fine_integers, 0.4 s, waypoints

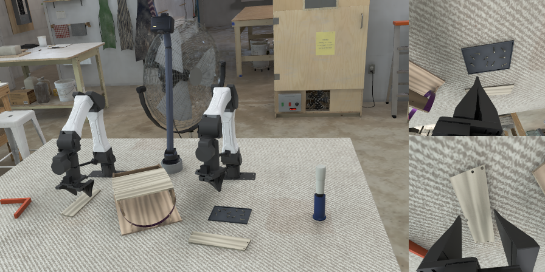R 298 -311 32, 9 -1 -100, 12 99 0, 69. L 359 290 105, 17 0 -99, 43 90 7, 0. Camera 1657 535 852, -91 -20 -37, -18 98 -8
29809,-31141,3223,1845,30469,-143,6900,35916,28962,10534,6731,28971,524,0

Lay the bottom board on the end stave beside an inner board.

30120,-31166,1528,1833,30510,-144,6939,35930,28938,10538,6731,28971,524,0
